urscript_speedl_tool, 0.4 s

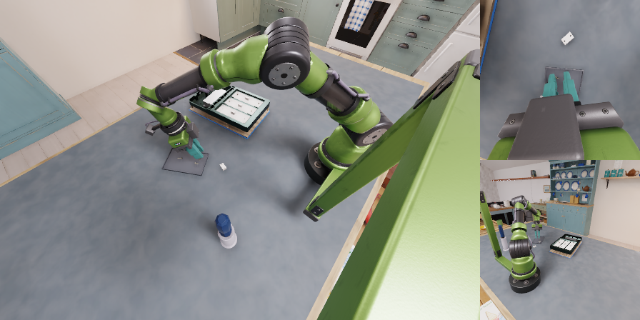R -142 473 339, 30 95 -1, 8 -4 -100, 16. Camera 533, 0 84 55, 100 0 0

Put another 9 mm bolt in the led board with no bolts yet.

speedl(in_tool([-0.034, 0.020, 0.043, -0.01, 0.03, 0.22]), a=5)
rq_move(211)
